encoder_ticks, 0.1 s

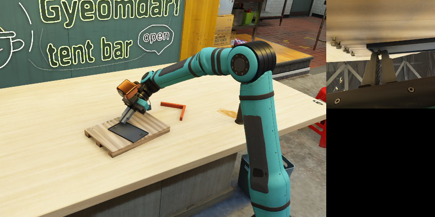R joints -3 17 105 55 80 -130, 724 208 51, -19 79 -58, -94 -31 -11, 6. Base. Camera -257 784 725, 68 -56 -47, -60 -80 7
2019,2239,3246,2668,2960,563,6,0,0,2048

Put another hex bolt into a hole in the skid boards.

1993,2226,3213,2586,2939,674,0,0,0,2048
